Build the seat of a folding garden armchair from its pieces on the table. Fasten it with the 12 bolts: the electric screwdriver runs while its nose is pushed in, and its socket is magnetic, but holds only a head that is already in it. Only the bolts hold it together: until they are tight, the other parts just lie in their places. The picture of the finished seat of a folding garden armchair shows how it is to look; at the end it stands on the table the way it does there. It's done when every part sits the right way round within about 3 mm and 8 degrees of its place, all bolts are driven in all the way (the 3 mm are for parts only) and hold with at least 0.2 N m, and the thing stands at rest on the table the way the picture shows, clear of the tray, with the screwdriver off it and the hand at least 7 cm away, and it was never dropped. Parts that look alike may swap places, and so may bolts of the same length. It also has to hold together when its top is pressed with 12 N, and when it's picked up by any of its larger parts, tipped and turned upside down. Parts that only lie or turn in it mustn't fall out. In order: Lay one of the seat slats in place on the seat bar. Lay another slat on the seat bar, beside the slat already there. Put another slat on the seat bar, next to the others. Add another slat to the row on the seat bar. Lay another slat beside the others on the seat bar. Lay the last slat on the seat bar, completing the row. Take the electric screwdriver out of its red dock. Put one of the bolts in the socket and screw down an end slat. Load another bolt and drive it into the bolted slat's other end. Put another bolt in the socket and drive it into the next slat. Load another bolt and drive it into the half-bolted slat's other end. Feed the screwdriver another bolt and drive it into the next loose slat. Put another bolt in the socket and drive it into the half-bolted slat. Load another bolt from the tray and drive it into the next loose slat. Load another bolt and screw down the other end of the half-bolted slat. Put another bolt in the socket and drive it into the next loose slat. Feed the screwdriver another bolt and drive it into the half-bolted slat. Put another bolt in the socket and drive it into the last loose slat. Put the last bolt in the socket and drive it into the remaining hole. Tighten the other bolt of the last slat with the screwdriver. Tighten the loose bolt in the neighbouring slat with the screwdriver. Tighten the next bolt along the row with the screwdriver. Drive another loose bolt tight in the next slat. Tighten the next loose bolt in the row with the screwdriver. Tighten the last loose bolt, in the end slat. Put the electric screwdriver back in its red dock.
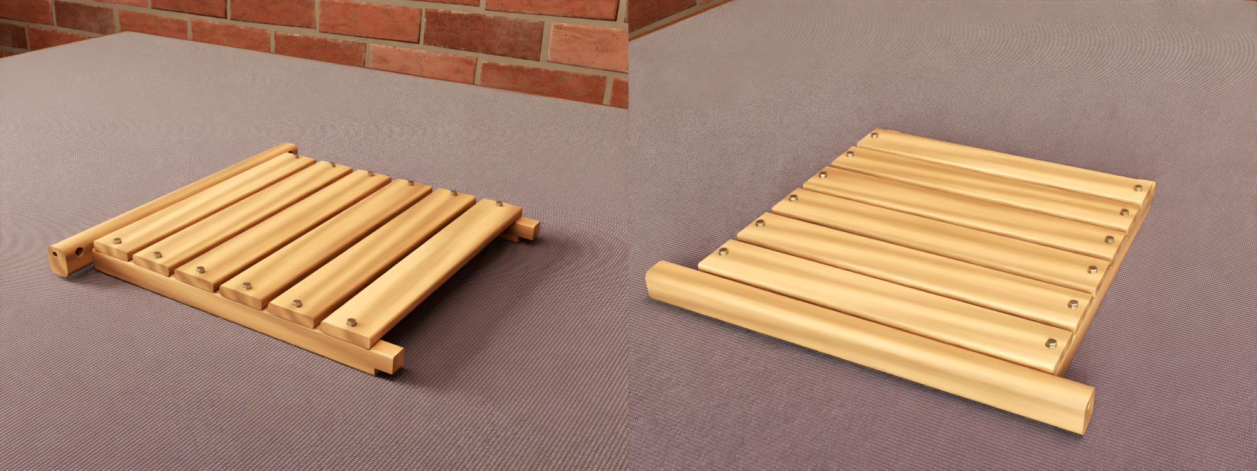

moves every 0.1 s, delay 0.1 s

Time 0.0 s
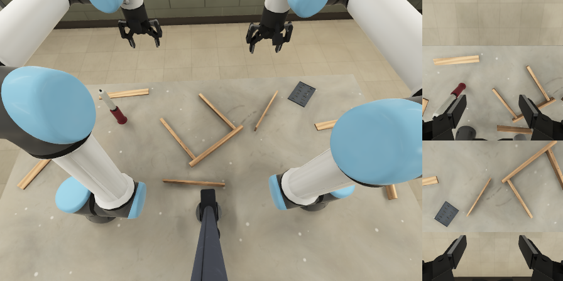C563 R550626405500600501400500496085 L438634424500600500600500504085

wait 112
R499501500
R497503498500501500500
R494508497500503500500
R491518495500506500500
R489530494500509500460
R488540493500512500460
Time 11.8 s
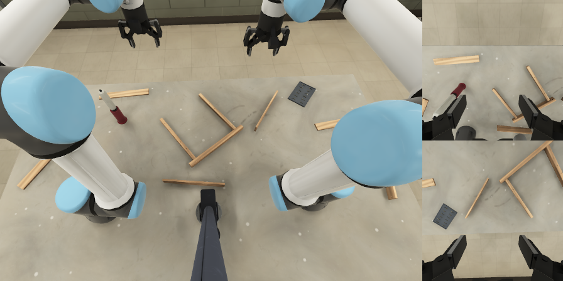C563 R548630404500600500400500501085 L438634424500600500600500504085

R489545494500513500460
R489548494501513500470
R490549495501513501500
R491549495501513501500
R491549494500513500500
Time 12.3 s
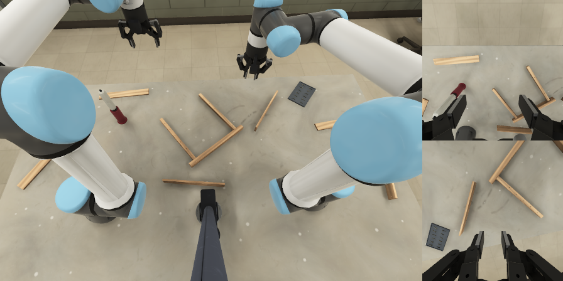C563 R542652401500600500403500522031 L438634424500600500600500504085

R492547495501513500500
R494548496501513500500
R495546497501512501500
R496541498501510501500
R497531498501507500500
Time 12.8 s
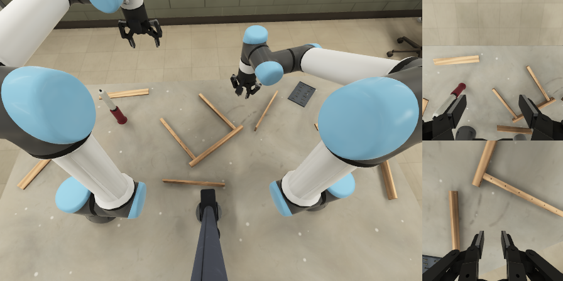C563 R538678399500600500411500546030 L438634424500600500600500504085

R498520499500504500500
R499509499
hold
hold
hold
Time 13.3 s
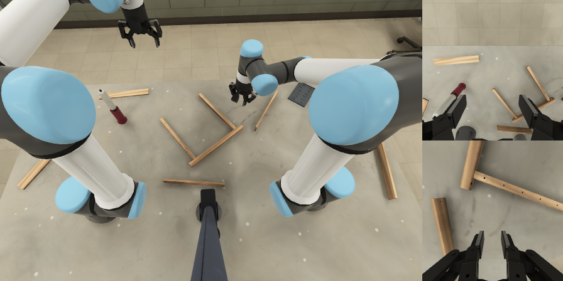C563 R537690398500600500416500554030 L438634424500600500600500504085

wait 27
R506500497
R513499493
R521498487
R528498482
R531499480
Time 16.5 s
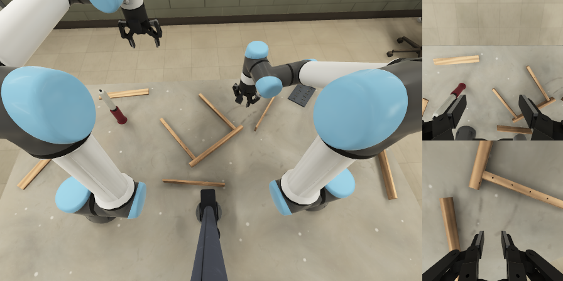C563 R542690395500600500415500553030 L438634424500600500600500504085

R531500480500499499500
R529502482
R526505484
R521509487
R516513490
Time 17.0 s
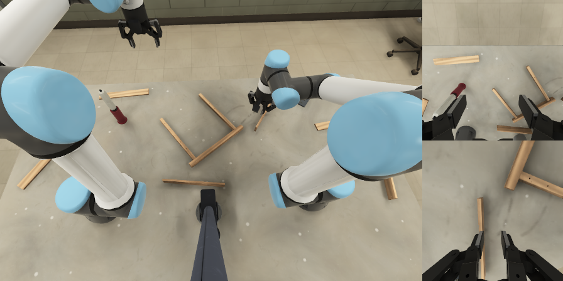C563 R558691384500600501415499553030 L438634424500600500600500504085

R509517494
R503520497
R501518499
R500514500
R500511501
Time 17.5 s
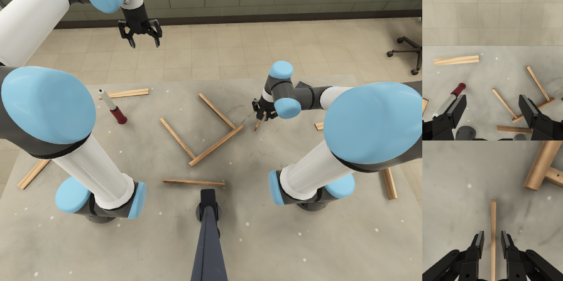C563 R562700381500600500415500553030 L438634423500600500600500504085

R500509500
R500506500
R500504500
hold
hold
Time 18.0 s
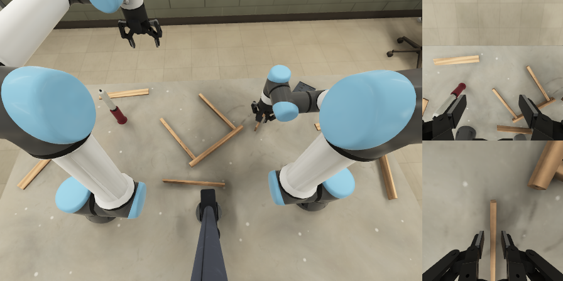C563 R562704382500600500415500553030 L438634424500600500600500504085

hold
R500500500501500500469
hold
hold
hold
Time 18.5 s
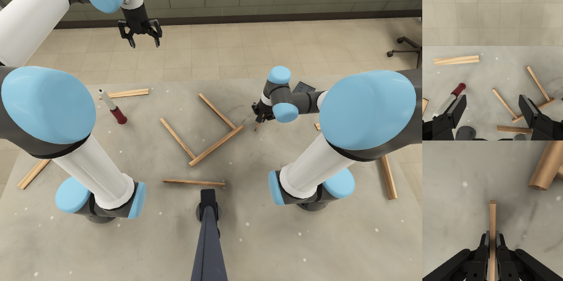C563 R562704381501600501415500553007 L438634424500600500600500504085

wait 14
R500498500 L502498498500501500500
R500493500 L505494495501503500500
R500485501 L511489489503508501500
R500477501499500500500 L518487482505515501500
R499473500498497501500 L525488476507522502500
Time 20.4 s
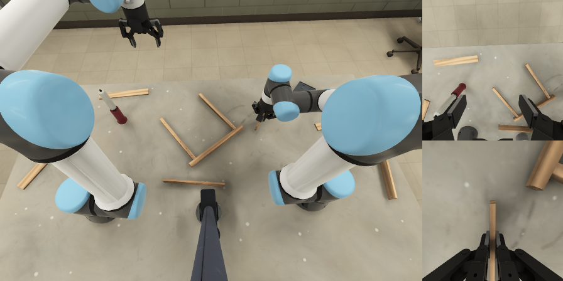C563 R562702381500600501415500553007 L439632422500600501600500500085

R496471499497493502500 L529492471508527502500
R493472498494487504500 L530497469509530503473
R490474498491481506500 L531501469510530503500
R487476497489476508500 L531504469510530503500
R484477496489474510500 L532506469510531504500
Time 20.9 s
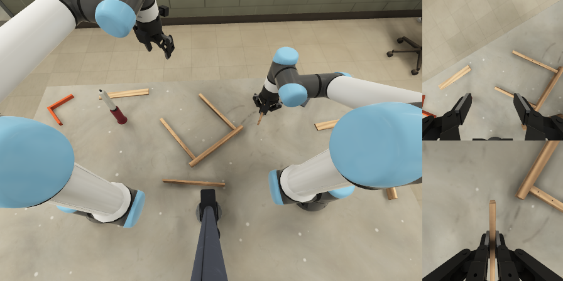C563 R560687381496600495408498540007 L453628407499599516589508455073

R482479496489474511500 L531507470510530505500
R481481496489473513500 L531508471511530505500
R479482495489473515500 L531510471511530505500
R478483495490474516500 L531512471511530505500
R478484495491476517500 L532513473511529505500
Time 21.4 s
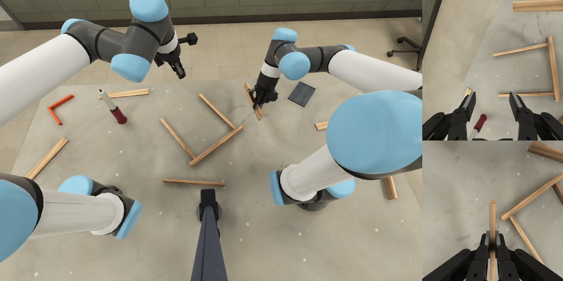C563 R550675378483594469403479489007 L472632389506593535544529415058

R477484494491476519500 L533516473512529506500
R476485493491477520500 L533518475513529506500
R476487493492478521500 L533519477513529506500
R476489492493479523500 L532521480513527506500
R475490491493480524500 L531523485512523506500
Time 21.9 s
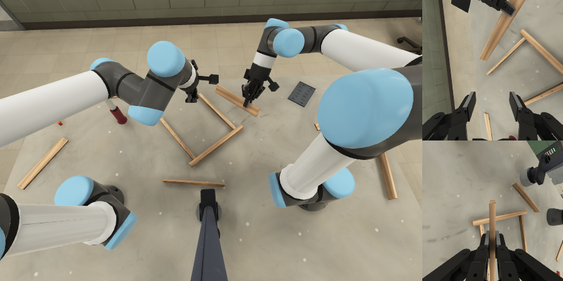C563 R538667376473582449425449458007 L488640376518586548495549413058

R476492490494483522500 L526523491509518504500
R479495490495487519500 L519518496506512502500
R483497492496491515500 L511511499503506501500
R489499495498495509500 L505505500
R495500497
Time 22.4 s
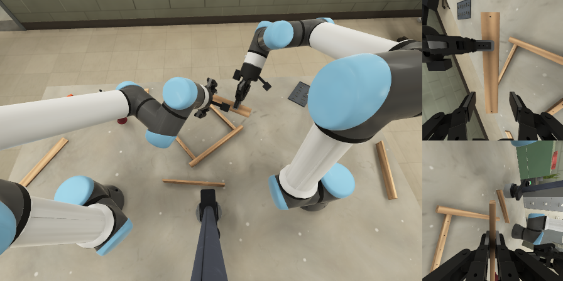C563 R526662370464564432468423445007 L502651370528579555463561430058

hold
hold
hold
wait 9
L501504503
L503510506
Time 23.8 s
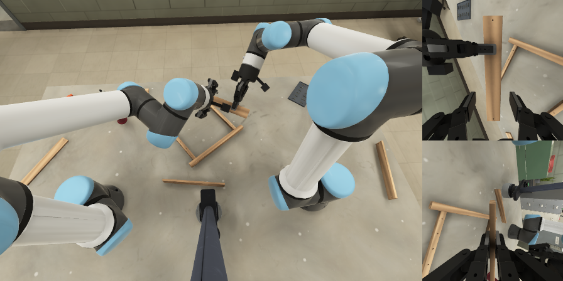C563 R524662370463562431471422445007 L502651370528579554463561430058

L506516509499500499500
L508519512
L507516511
L505512507
L503508505
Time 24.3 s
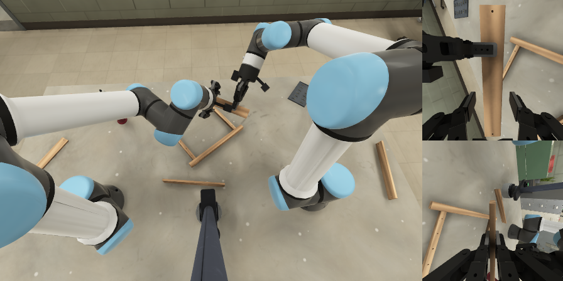C563 R524662370463562431471422445007 L505659375529580553463561429058

L502506504
L501504503
L501503502
hold
hold
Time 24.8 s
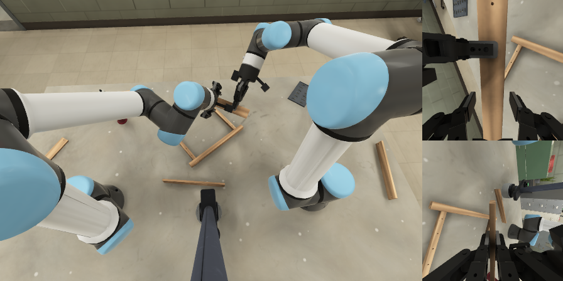C563 R524662370463562431471422445007 L506662377529579554463561430058

L500500500500500500460
L500500500500500500460
L500500500500500500460
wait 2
L500500500500500500462
hold
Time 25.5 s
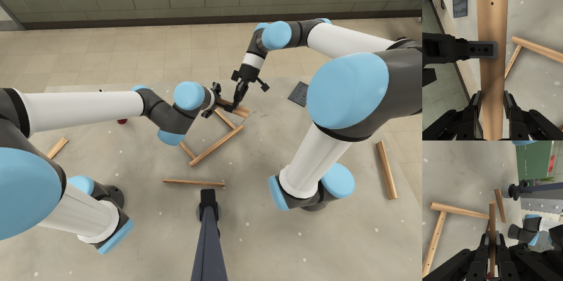C563 R524662370463562431471422445007 L506662377529579554463561430037

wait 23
R499500500500500501522
hold
hold
hold
hold
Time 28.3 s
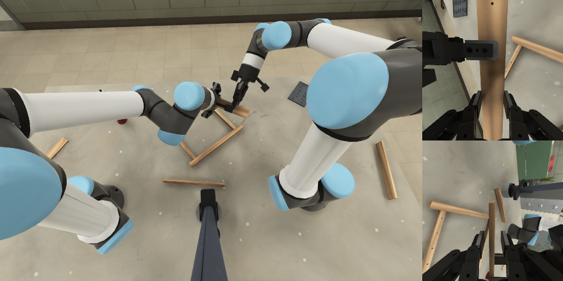C563 R524662370462562431471421445029 L506662377529579554463561430037

R501499501
R502497503
R505493508
R507488513
R509484518
R510482519501498500500 L499499498499499500500
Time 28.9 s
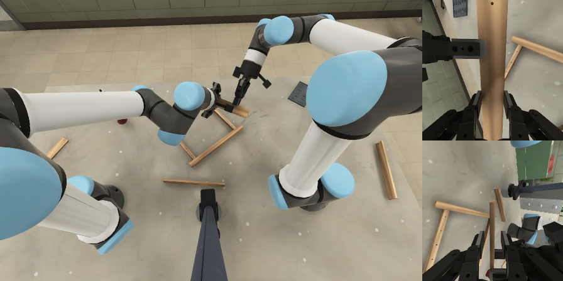C563 R526659373462562431471422445029 L506662377529579554463561430037

R511483514505496501500 L497499495496496499500
R512485507510494502529 L495502492493492498500
R512490500517490503500 L492507489488487497500
R513495494522487504500 L491513486484482496500
R514499490524485504500 L491519484482479496500
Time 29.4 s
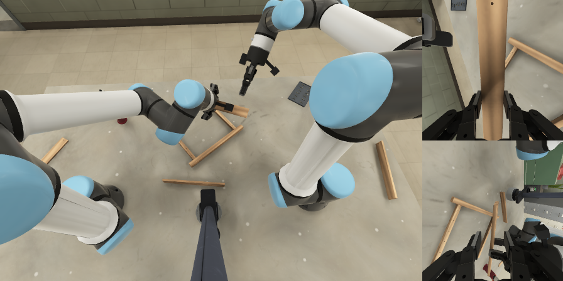C563 R533651379467571438479431431056 L504664373525584548474554420037

R515503490525484503500 L490523485481477497500
R514505490526484502500 L491525486482476498500
R513506490526485501500 L492526487482475500500
R512508492524486500500 L492527488483474501500
R510509494520488499500 L493527489484474501500
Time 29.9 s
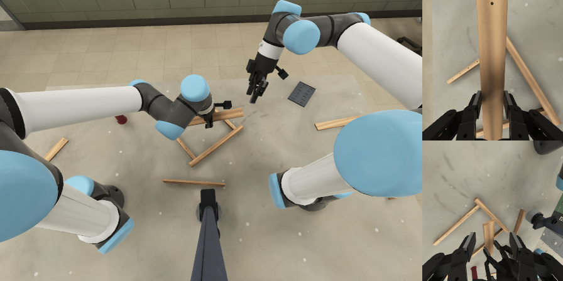C563 R539652374476590465504464407058 L499675366514595529512527404037

R507507496514492499500 L494527490485475502500
R504505497509496499500 L495526491486477503500
L496525493489481503500
L498523496493487502500
L499519498496493501500
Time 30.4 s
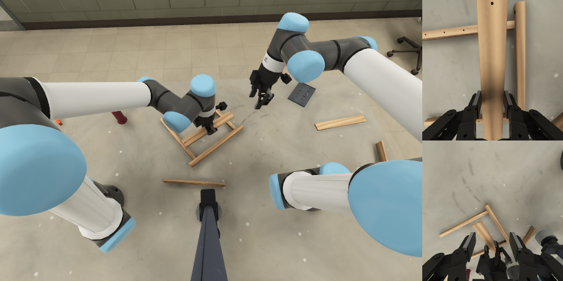C563 R543656371481597487519491402058 L496691360501600503557502418037

L499515499
L499510500500499500500
L500507500
hold
hold
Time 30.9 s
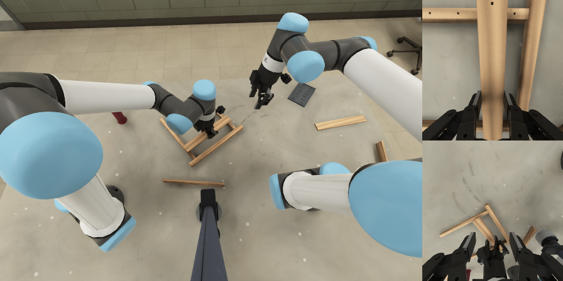C563 R543656371481597487519491402058 L495698360500600500562500422037

hold
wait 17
L500501500
L501503499
L503505497
L504507495
